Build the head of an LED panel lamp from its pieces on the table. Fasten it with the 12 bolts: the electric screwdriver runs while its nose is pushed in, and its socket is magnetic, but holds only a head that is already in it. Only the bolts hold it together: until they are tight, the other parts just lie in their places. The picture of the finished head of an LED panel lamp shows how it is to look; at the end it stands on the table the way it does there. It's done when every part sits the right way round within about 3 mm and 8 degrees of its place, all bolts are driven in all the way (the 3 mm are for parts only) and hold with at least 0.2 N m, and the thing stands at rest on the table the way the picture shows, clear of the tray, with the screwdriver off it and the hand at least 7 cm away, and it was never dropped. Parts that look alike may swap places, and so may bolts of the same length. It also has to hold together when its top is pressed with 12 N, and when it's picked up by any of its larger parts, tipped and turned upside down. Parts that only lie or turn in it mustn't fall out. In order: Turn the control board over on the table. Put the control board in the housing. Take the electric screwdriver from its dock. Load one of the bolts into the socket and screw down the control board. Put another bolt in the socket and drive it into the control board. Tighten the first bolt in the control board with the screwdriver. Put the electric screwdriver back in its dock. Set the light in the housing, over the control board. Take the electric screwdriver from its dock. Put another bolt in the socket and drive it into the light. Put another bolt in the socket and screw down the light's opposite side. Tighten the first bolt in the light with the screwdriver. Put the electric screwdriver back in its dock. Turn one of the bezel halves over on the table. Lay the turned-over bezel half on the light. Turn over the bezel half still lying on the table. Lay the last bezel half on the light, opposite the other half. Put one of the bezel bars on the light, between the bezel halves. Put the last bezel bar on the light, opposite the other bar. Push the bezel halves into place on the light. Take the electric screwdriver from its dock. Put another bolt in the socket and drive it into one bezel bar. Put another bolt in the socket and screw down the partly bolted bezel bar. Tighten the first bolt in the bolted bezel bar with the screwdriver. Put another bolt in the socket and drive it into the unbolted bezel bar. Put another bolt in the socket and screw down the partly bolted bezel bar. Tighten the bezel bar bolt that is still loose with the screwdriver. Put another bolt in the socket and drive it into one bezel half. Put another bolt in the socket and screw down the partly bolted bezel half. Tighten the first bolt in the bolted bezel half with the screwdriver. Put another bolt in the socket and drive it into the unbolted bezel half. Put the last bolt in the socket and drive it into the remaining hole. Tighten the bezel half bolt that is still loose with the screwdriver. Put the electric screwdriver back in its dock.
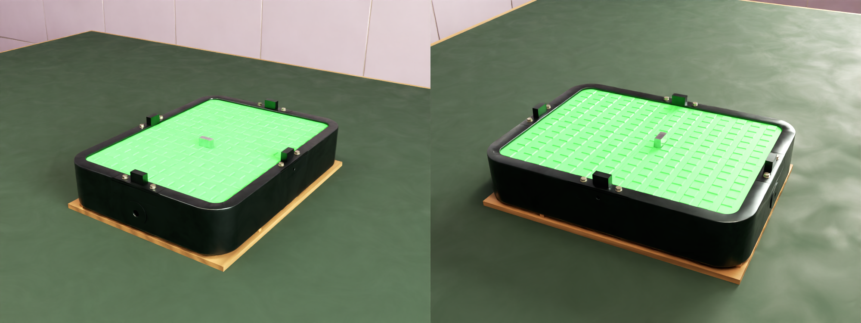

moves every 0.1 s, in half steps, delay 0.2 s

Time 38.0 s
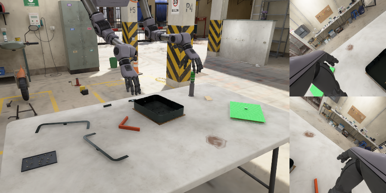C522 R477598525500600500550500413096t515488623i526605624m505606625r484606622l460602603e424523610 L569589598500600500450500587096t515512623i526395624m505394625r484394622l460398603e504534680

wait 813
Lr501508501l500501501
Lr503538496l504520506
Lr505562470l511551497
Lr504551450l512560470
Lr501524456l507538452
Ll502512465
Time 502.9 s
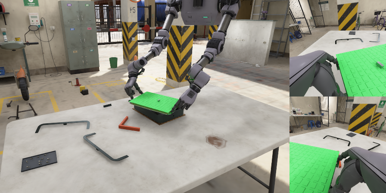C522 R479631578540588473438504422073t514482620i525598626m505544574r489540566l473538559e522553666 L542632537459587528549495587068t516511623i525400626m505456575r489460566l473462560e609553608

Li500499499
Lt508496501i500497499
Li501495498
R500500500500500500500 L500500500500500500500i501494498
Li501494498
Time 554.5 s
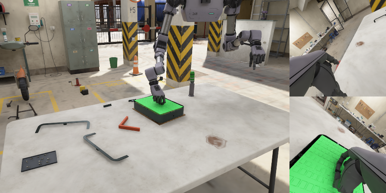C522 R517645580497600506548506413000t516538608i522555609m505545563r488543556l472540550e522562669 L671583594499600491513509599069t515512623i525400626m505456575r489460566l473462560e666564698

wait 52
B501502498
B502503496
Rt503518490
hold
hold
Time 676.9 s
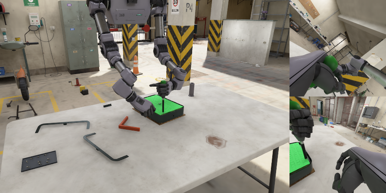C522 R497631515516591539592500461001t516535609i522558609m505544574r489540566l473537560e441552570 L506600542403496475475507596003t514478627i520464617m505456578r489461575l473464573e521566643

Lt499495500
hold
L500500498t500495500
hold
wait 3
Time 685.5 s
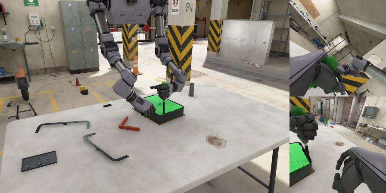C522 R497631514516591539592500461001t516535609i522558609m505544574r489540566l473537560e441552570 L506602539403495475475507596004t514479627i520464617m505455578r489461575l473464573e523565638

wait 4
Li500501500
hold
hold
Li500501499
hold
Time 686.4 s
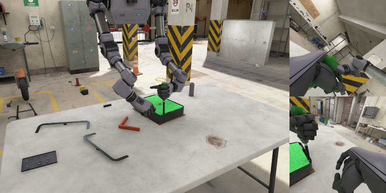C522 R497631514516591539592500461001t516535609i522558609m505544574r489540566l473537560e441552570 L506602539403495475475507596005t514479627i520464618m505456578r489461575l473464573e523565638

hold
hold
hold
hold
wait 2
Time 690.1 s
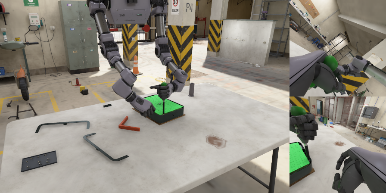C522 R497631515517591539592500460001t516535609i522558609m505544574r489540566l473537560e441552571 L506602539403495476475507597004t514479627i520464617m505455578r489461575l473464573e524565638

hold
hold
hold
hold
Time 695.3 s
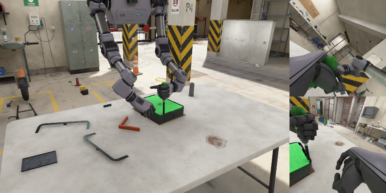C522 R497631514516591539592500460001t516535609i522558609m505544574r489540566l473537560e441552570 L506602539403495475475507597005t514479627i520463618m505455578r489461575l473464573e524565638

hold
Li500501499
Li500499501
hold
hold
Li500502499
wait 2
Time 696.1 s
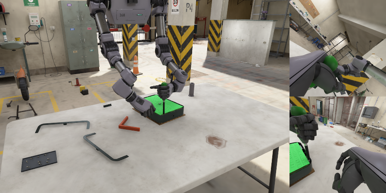C522 R497631514516591539592500460001t516535609i522558609m505544574r489540566l473537560e441552570 L506602539403495475475507597005t514479627i520463618m505455578r489461575l473464573e524565638

Li500501499
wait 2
Li500500501
hold
Li500501500
Li500502498
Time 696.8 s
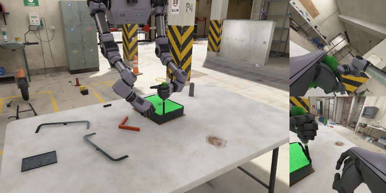C522 R497631514516591539592500460001t516535609i522558609m505544574r489540566l473537560e441552570 L506602539403495475475507597005t514479627i520463618m505455578r489461575l473464573e524565638

hold
hold
Li500499500
hold
hold
Li500501500
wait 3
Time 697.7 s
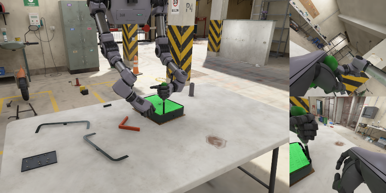C522 R497631514516591539592500460001t516535609i522558609m505544574r489540566l473537560e441552570 L506602539403495475475507597005t514479627i520464617m505455578r489461575l473464573e524565638

hold
hold
hold
hold
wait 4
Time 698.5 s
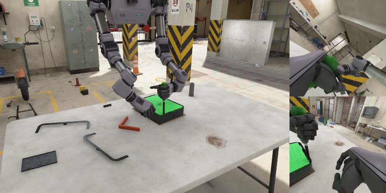C522 R497631514516591539592500460001t516535609i522558609m505544574r489540566l473537560e441552570 L506602539403495475475507597005t514479627i520464617m505455578r489461575l473464573e524565638

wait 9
B499501499
hold
hold
hold
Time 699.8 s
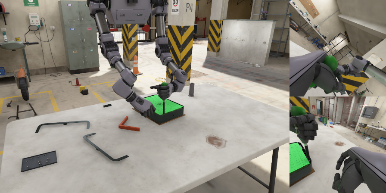C522 R497631514517591539592500460001t516535609i522558609m505544574r489540566l473537560e441552571 L506602539403495476475507597005t514479627i520464617m505455578r489461575l473464573e524565638

hold
hold
hold
hold
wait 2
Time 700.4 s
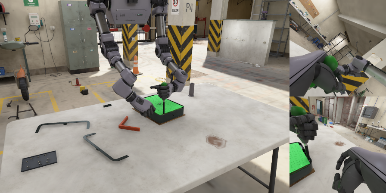C522 R497631515517591539592500460001t516535609i522558609m505544574r489540566l473537560e441552571 L506602539403495476475507597005t514479627i520464617m505455578r489461575l473464573e524565638

hold
hold
hold
hold
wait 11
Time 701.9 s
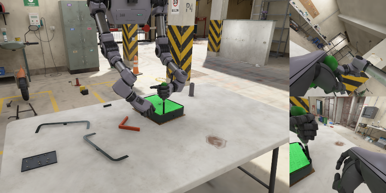C522 R497631515517591539592500460001t516535609i522558609m505544574r489540566l473537560e441552571 L506602539403495476475507597005t514479627i520464617m505455578r489461575l473464573e524565638

hold
hold
hold
hold
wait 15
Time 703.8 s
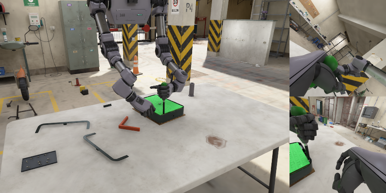C522 R497631515517591539592500460001t516535609i522558609m505544574r489540566l473537560e441552571 L506602539403495476475507597005t514479627i520464617m505455578r489461575l473464573e524565638

hold
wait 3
R500504500 L500504500
R500508500e500508500 L500508500e500508500
R500510498e500514502 L500508500
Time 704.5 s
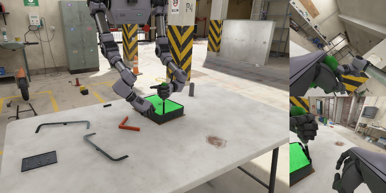C522 R497631515517591539592500460001t516535609i522558609m505544574r489540566l473537560e441552571 L506602539403495476475507597005t514479627i520464617m505455578r489461575l473464573e524564638

R500508500 L500506500
hold
hold
L500500500
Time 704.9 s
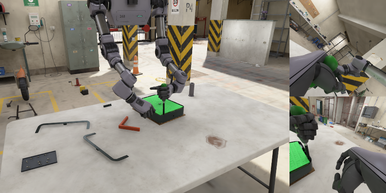C522 R497633515517591539592500460001t516535609i522558609m505544574r489540566l473537560e441553571 L506604539403495476475507597005t514479627i520464617m505455578r489461575l473464573e524566639

hold
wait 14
L500502500
R500504500e500506500 L500504500
R500508500 L500506498
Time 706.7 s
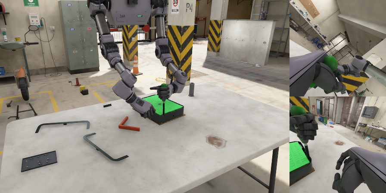C522 R497633515517591539592500460001t516535609i522558609m505544574r489540566l473537560e441553571 L506604539403495476475507597005t514479627i520464617m505455578r489461575l473464573e524566638

R500506500e500508500 L500506500
hold
hold
hold
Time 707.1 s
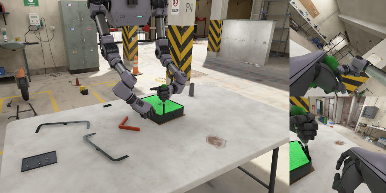C522 R497634514517591539592500460001t516535609i522558609m505544574r489540566l473537560e441555571 L506605539403496476475507597004t514479627i520464617m505455578r489461575l473464573e524568639

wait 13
R500504500 L502504500
R500508500e500508500 L502508500e502508499
R500508500 L502510500
hold
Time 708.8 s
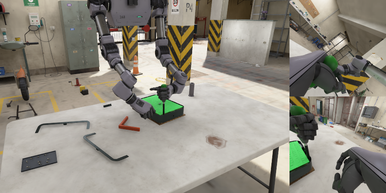C522 R497634515517591539592500460001t516535609i522558609m505544574r489540566l473537560e441555570 L506605539403496476475507597004t514479627i520464617m505455578r489461575l473464573e524568638

hold
hold
hold
hold
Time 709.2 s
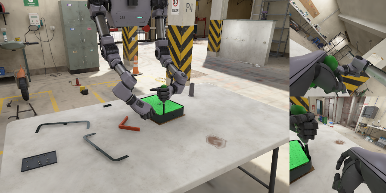C522 R497635514517591539592500460001t516535609i522558609m505544574r489540566l473537560e441555570 L506606539403496476475507597004t514479627i520464617m505455578r489461575l473464573e524568639

hold
hold
hold
hold
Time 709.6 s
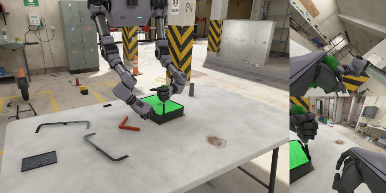C522 R497635514517591539592500460001t516535609i522558609m505544574r489540566l473537560e441555570 L506606539403496476475507597004t514479627i520464617m505455578r489461575l473464573e524568639

hold
hold
hold
hold
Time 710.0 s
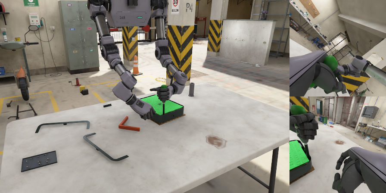C522 R497635514517591539592500460001t516535609i522558609m505544574r489540566l473537560e441555570 L506606539403496476475507597004t514479627i520464617m505455578r489461575l473464573e524568639

hold
Lt499495499
hold
hold
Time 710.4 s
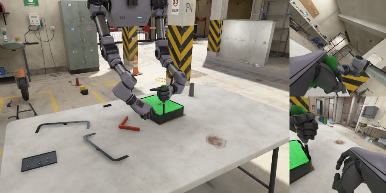C522 R497635514517591539592500460001t516535609i522558609m505544574r489540566l473537560e441555570 L506606539403496476475507597004t514479627i520464617m505455578r489461575l473464573e524568639

Li500501499
Lt500497500
hold
R500494500 L501496502
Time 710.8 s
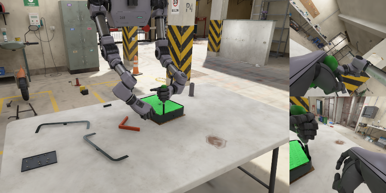C522 R497635514517591539592500460001t516535609i522558609m505544574r489540566l473537560e441555570 L506606539403496476475507597002t514477626i520464617m505455578r489461575l473464573e524568639

R500482500e500486502 L501484502e502484499
R500474502e500470500 L501474502e503470495
R502474500e500470498 L503472497e503470497
L500488498
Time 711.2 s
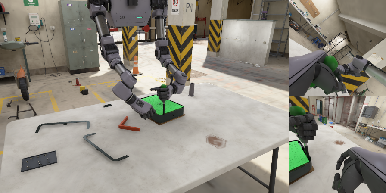C522 R497633515517591539592500460001t516535609i522558609m505544574r489540566l473537560e441553571 L506604539403495476476507597003t514477626i520464617m505455578r489461575l473464573e524565639

hold
hold
hold
hold
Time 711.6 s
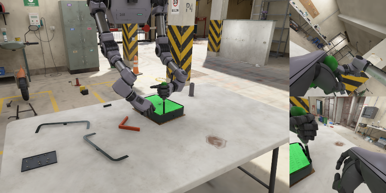C522 R497630515517591539592500460001t516535609i522558609m505544574r489540566l473537560e441551571 L506602539403495476475507597003t514478626i520464617m505455578r489461575l473464572e524564639

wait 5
Li500500501
hold
Li500501500
Li500502498
hold
Li500501499
Lt500496500i500499501
hold
hold
Li500502499
hold
hold
Li500501500
hold
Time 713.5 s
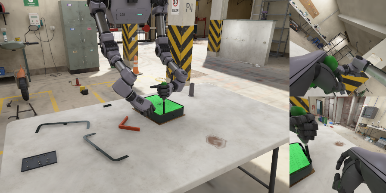C522 R497630515517591539592500460001t516535609i522558609m505544574r489540566l473537560e441551571 L506601539403495476475507597003t514478627i520465617m505456578r489461575l473464572e524564639

Li500501499
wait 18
L500494500
L500488500
R496500501500502500500 L500482500i500500501
R489502502500508502500 L500474500498502500500
R476506505501514504500 L499470504496504501500i500501499
R464508506501522504500 L499466506494504501500i500503498
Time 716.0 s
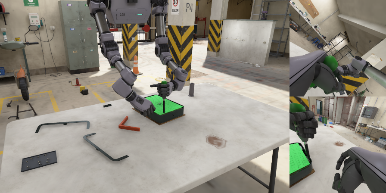C522 R496630515517591538591500459001t516535609i522558609m505544574r489540566l473537560e440552573 L506599539403495476476507597003t514478627i520464618m505456578r489461575l473464572e523564641

R451508509501528506500 L500468508489506502500i500502498
R446510511500534508500 L500474510487508501500
R444512511500536508500 L500476510487508501500i500499500
R440512510500536508500 L500474510487508503500
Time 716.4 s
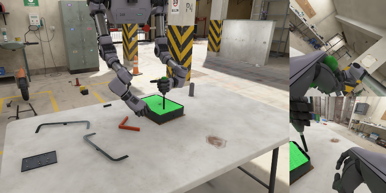C522 R488632516519591536582505444001t516535609i522558609m505544574r489540566l473537560e433560584 L506592541402492480479513597002t514478627i519465617m505456578r489461575l473464572e523565642

R438510510500536508500 L497476512487508503500
R438510508500536508500 L497476512487508501500i500501500
R440512508500536510500 L497474512487510503500
R440512508500536510500 L499474512487510503500
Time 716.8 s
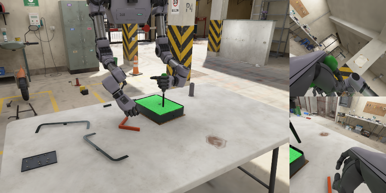C522 R475634518523593530564509423001t516535609i522558609m505544574r489540566l473537560e425564596 L506587544402489487484522596003t514478627i520464617m505456578r489461575l473464572e525564642

R442510509500536508500 L500474510487508501500
R438510510500536508500 L499476512487508503500
R438510508500536510500 L497478514487508503500
R440510508500538510500 L499476512487510503500
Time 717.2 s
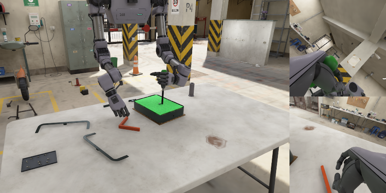C522 R462636520524594524540513409001t516535609i522558609m505544574r489540566l473537560e419566606 L505581547401485494490530595003t514478627i520464617m505456578r489461575l473464572e526564641

R442510509500536510500 L499476512487510501500i500501499
R444510509500536508500 L499478512487508501500
R440510510500536508500 L497476512487508503500
R439510512500536510500 L497476512487510503500
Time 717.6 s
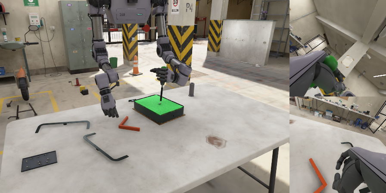C522 R449639522523596518514515402001t516535609i522558609m505544574r489540566l473537560e414566613 L505576550402483502495539592003t514478627i520464617m505456578r489461575l473464572e527564640

R442510509500536510500 L499476512487510503500
R443512507500538510500 L500474510487508503500
R444514509500536510500 L500474510487508501500
R444512509500536510500 L498474510487508501500
